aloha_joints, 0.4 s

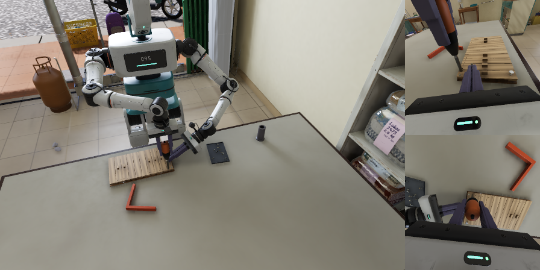R joints 87 4 -89 66 -93 89 -120, 518 9 898, 0 0 -100, 4 -100 0, 38. L joints 34 42 -63 90 -61 33 -79, 473 21 800, 22 -89 -39, -97 -24 0, 2. Torso joints 357. Base. Camera 1398 -36 1761, -73 18 -66, 26 97 -2
[0.593, 0.732, -1.094, 1.567, -1.062, 0.572, -1.384, 0.01, 1.510, 0.077, -1.559, 1.156, -1.629, 1.558, -2.098, 0.29, 0.357, 0.000, 0.000, 0.000]

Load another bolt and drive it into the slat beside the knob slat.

[0.586, 0.727, -1.090, 1.558, -1.059, 0.575, -1.395, 0.00, 1.504, 0.080, -1.562, 1.160, -1.634, 1.548, -2.097, 0.22, 0.357, 0.000, 0.000, 0.000]
